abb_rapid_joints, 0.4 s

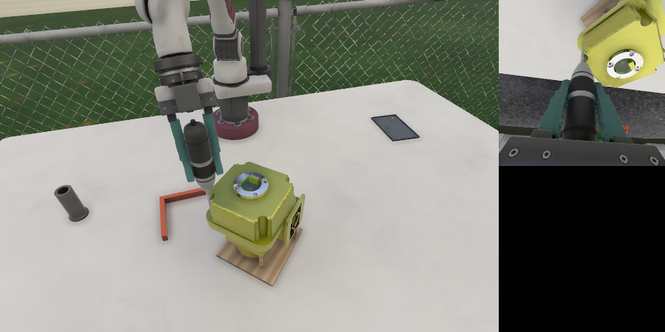R joints 19 27 81 -2 58 -46, 518 -132 263, 42 6 -91, -8 100 2, 35. Camera 866 -125 561, -74 15 -65, 22 97 -4
MoveAbsJ [19.1,27.5,80.8,-1.7,58.1,-46.4], vmax, fine, tool0;
g_MoveTo 35.3;

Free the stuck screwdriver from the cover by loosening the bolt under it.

MoveAbsJ [18.9,27.5,80.5,-2.2,58.1,-46.0], vmax, fine, tool0;
g_MoveTo 0.0;
